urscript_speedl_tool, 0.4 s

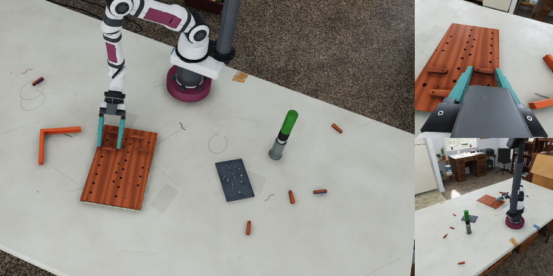R -197 1222 806, -6 58 -81, -100 0 7, 53. Camera 1255, 9 82 57, 99 -11 0

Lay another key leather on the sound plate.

speedl(in_tool([0.083, -0.053, 0.021, 0.07, -0.12, -0.58]), a=5)
rq_move(85)
